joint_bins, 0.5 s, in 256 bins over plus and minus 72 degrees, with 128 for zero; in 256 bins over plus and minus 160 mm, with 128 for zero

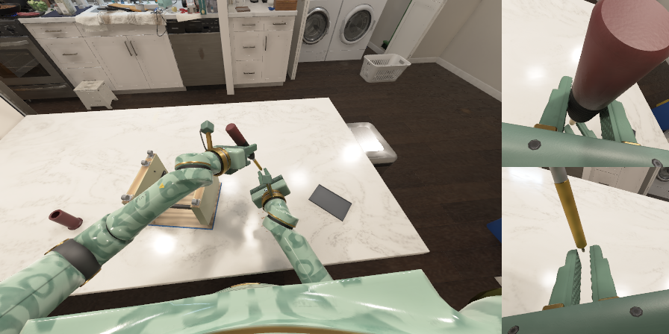R joints -7 -2 -25 107 -35 -38 23, 474 -90 170, 95 5 -30, 18 -89 41, 12. L joints 36 21 -55 113 30 -59 67, 494 -39 284, 67 -62 -41, -50 -79 36, 29. Torso joints 411. Base. Camera 117 -8 680, 60 -6 -79, -11 -99 0

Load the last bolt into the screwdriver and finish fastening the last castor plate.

126 129 128 130 127 129 128 27 131 130 129 130 133 125 128 0 128 128 128 128
